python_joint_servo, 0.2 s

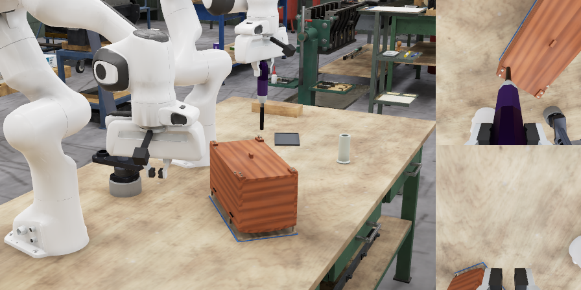R joints 4 -26 -18 149 -9 56 66, 440 -460 299, 0 0 -100, -96 -29 0, 11. L joints 23 -32 8 141 4 69 -166, 392 156 391, 2 -1 -100, -24 -97 0, 29. Camera 1131 -1455 757, -46 83 -32, 88 48 -1
right.servo_j([0.068, -0.456, -0.315, 2.603, -0.162, 0.984, 1.145])
right.gripper.move(0.011)
left.servo_j([0.398, -0.550, 0.132, 2.458, 0.070, 1.203, -2.899])
left.gripper.move(0.029)

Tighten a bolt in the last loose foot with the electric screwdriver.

right.servo_j([0.067, -0.457, -0.315, 2.604, -0.163, 0.983, 1.146])
left.servo_j([0.445, -0.632, 0.070, 2.536, 0.044, 1.219, -3.109])
left.gripper.move(0.018)
